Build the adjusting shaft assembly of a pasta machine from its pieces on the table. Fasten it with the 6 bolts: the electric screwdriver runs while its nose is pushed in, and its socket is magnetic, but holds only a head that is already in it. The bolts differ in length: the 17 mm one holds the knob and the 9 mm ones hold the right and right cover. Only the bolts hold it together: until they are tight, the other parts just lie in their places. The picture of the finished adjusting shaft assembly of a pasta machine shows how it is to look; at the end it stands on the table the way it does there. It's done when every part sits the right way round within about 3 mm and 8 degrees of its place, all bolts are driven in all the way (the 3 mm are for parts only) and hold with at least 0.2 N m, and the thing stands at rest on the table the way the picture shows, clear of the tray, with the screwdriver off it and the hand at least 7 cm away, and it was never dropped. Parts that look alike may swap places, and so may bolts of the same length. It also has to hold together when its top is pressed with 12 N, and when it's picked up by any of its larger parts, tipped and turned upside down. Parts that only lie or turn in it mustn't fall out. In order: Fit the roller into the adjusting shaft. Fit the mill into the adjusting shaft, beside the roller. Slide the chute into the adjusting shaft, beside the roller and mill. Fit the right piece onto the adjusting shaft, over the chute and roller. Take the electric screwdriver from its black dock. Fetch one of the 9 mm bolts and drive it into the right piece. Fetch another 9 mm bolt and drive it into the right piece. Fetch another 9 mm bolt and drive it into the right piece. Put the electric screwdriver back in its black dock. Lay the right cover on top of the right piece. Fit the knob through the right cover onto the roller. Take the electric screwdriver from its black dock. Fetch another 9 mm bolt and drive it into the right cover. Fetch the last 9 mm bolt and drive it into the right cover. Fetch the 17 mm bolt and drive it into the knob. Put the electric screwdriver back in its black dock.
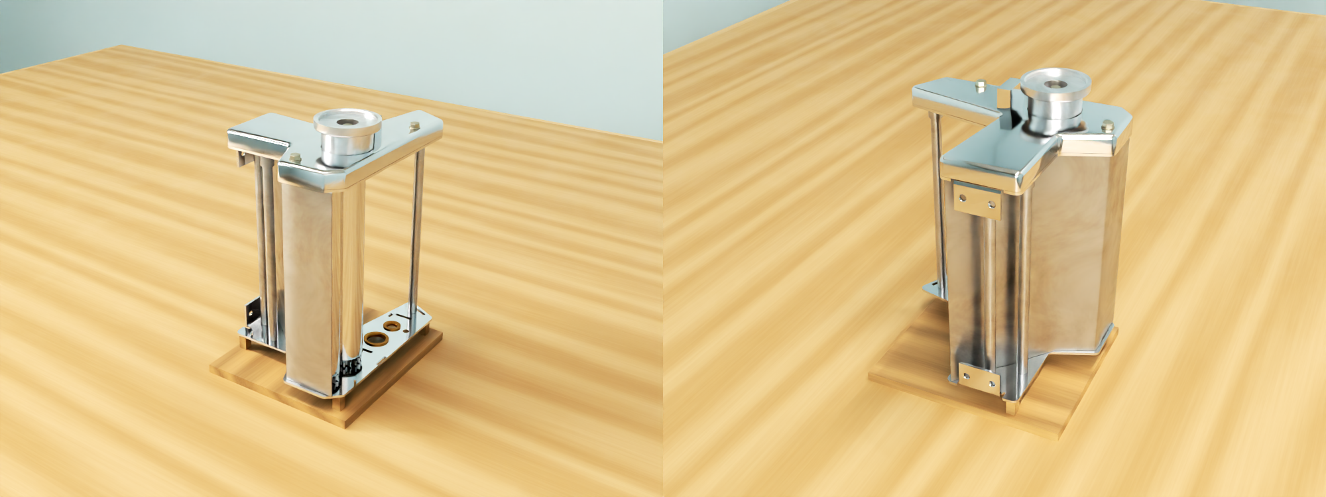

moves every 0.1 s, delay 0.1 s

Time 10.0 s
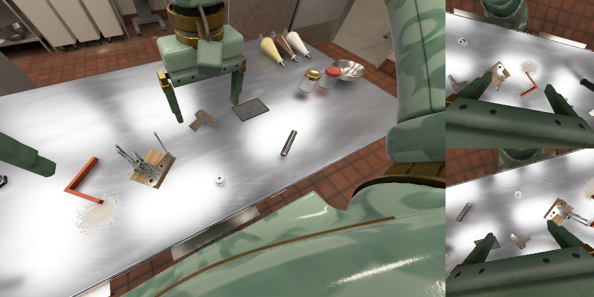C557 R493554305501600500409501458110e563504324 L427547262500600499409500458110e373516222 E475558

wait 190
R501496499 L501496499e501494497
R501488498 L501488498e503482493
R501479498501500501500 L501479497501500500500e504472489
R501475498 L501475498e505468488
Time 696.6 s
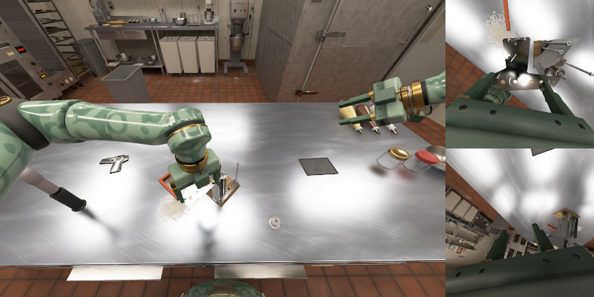C546 R595568350445566550482549415051e634539251 L484599301500600500585500553099e412539299 E500546

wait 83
L499500500
L499502501
L499505502
L499508502
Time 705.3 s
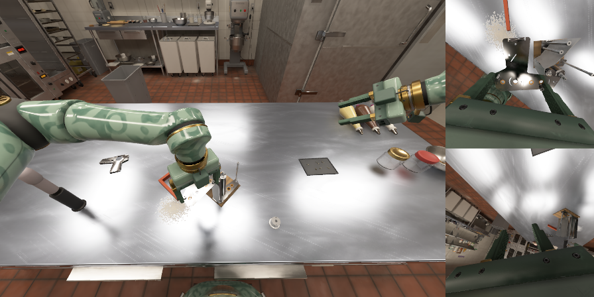C546 R595568350445566550482549415051e634539251 L484599301500600500585500553099e412539299 E500546

L500510501
L500510499
L500510499
L499507499
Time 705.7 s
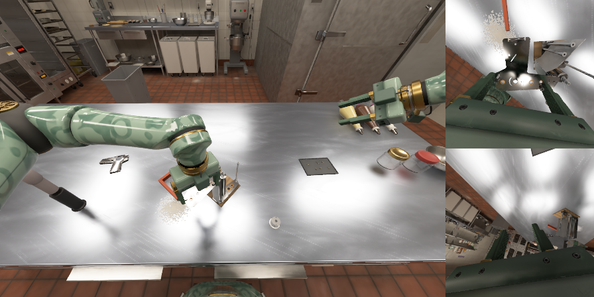C546 R595568350445566550482549415051e634539251 L484603301500600500585500553099e412542299 E500546

L500504499
L500502499
hold
hold
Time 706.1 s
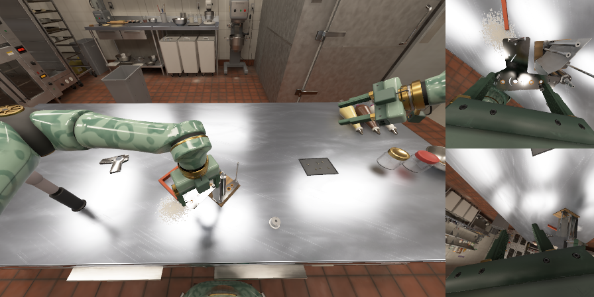C546 R595568350445566550482549415051e634539251 L484605301500600501585500553099e412543299 E500546

L500500499
L501500499
L501500498
hold
L500499498
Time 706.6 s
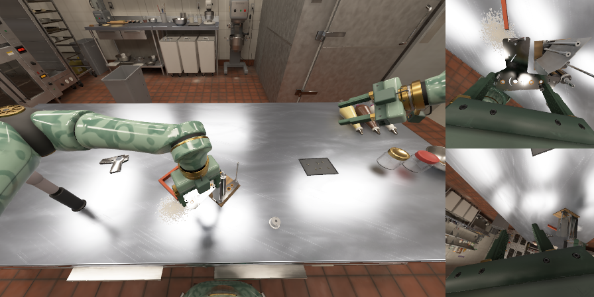C546 R595568350445566550482549415051e634539251 L484605301500600501584499554099e412543299 E500546

L500493498
L500486499
L500482499
L500483499
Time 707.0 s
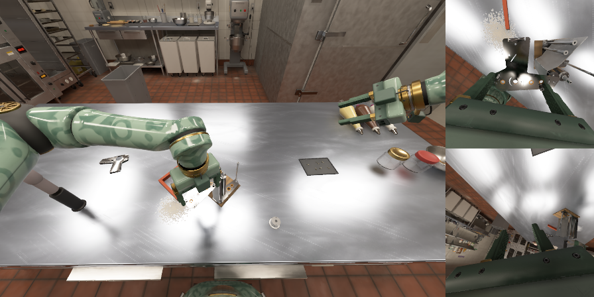C546 R595568350445566550482549415051e634539251 L484603300500600500585500553099e412542299 E500546

L500489500
hold
hold
hold
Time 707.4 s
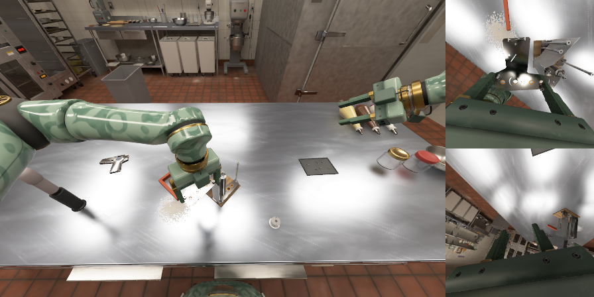C546 R595568350445566550482549415051e634539251 L484598301500600500585500553099e412539299 E500546

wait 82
L503499503
L509499510
L516499518
L523498524
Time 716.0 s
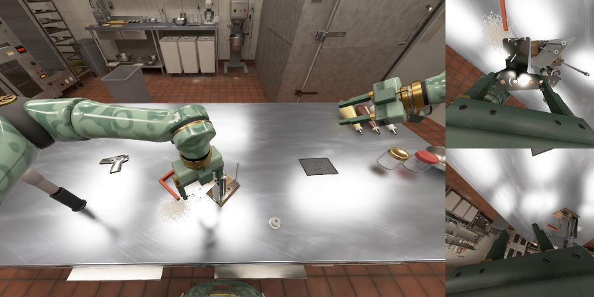C546 R595568350445566550482549415051e634539251 L486598303500600500585500553099e414539300 E500546

L527498527
L529499528
L526499526
L521498521
